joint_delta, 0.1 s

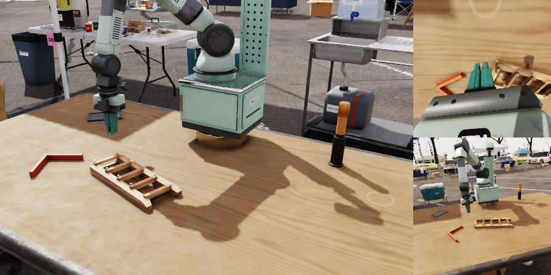R joints 47 43 14 123 -29 15 -21, 329 -249 100, 4 2 -100, -22 98 1, 6. Camera 1232 675 616, -78 -47 -40, -52 86 0

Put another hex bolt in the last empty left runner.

R509510557519467450440494
